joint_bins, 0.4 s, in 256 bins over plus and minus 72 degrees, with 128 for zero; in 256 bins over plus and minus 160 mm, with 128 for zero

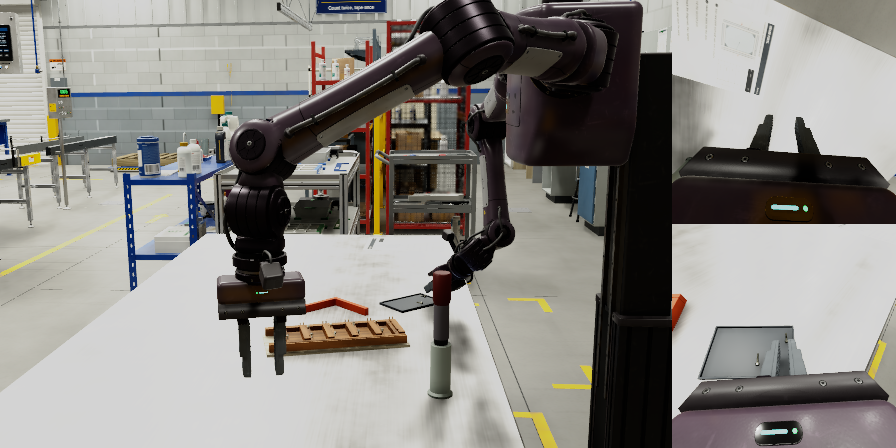R joints 22 66 -116 87 52 -60 -70, 255 -524 801, 50 -63 -59, -74 -67 9, 11. L joints 98 54 -133 66 -58 19 -150, 520 482 976, 0 0 -100, 97 26 0, 31. Torso joints 878. Base. Camera 342 1362 1336, 9 -98 -19, -100 -9 -1

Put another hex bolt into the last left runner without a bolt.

128 127 128 126 128 128 128 26 128 128 128 128 128 128 128 72 128 128 128 128
